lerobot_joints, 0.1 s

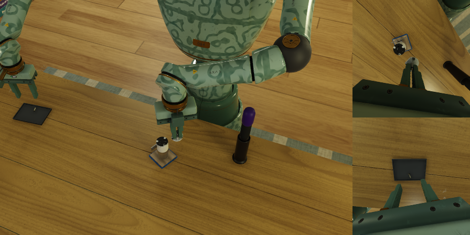R joints 80 63 -111 65 -99 66 -36, 452 -533 83, 0 0 -100, 33 -95 0, 50. L joints 82 13 -99 83 103 -94 -47, 471 38 145, 4 5 -100, -52 85 2, 6. Torso joints 383. Base. Camera 1075 285 989, -60 -25 -76, -37 93 -1
{"right_j1.pos": 79.7, "right_j2.pos": 62.7, "right_j3.pos": -110.7, "right_j4.pos": 64.7, "right_j5.pos": -98.8, "right_j6.pos": 65.6, "right_j7.pos": -36.2, "right_grip.pos": 45, "left_j1.pos": 81.5, "left_j2.pos": 13.4, "left_j3.pos": -99.2, "left_j4.pos": 83.4, "left_j5.pos": 103.3, "left_j6.pos": -93.5, "left_j7.pos": -47.4, "left_grip.pos": 6, "t1.pos": 382.9, "forward.pos": 0.0, "left.pos": 0.0, "turn_left.pos": 0.0}

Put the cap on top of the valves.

{"right_j1.pos": 79.6, "right_j2.pos": 62.6, "right_j3.pos": -110.7, "right_j4.pos": 64.7, "right_j5.pos": -98.8, "right_j6.pos": 65.6, "right_j7.pos": -36.2, "right_grip.pos": 45, "left_j1.pos": 80.7, "left_j2.pos": 13.0, "left_j3.pos": -98.8, "left_j4.pos": 85.5, "left_j5.pos": 99.3, "left_j6.pos": -92.5, "left_j7.pos": -53.8, "left_grip.pos": 5, "t1.pos": 382.9, "forward.pos": 0.0, "left.pos": 0.0, "turn_left.pos": 0.0}
